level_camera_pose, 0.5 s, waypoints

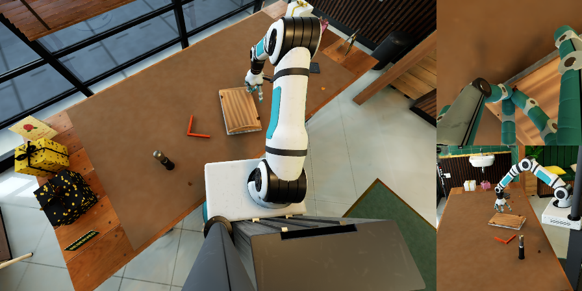R 213 783 693, 8 100 2, -98 8 -16, 1, tips 0 -7 143, 89 -29 145, 7 7 144, -7 7 144, -90 -29 145. Base. Camera 836, 0 93 38, 100 0 0
R553696423508600502402508484001t500500500i500500500m500500500r500500500l500500500 B500500500

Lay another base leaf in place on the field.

R554699423508600502402509484000t500501499i501500500m498499499r503499499
